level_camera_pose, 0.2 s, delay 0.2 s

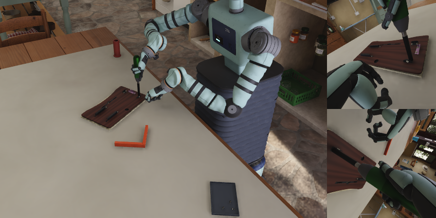R -167 838 1447, -87 49 2, 8 18 -98, 0, tips 57 79 66, 17 28 70, 4 21 56. L -50 963 1373, -13 94 31, 93 0 37, 4, tips 15 -27 91, 15 -52 92, 5 -36 62. Base. Camera 1003, 0 59 80, 100 0 0
R458710612413549502508518402000t500500500i500500500m500500500 L488741593487594531593500537004t500500500i500500500m500500500 B500500500

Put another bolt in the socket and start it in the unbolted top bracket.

R459709611413549502508518402000t497500502i500499494m500504494 L488741593487594531593500537005i500501500m500500499
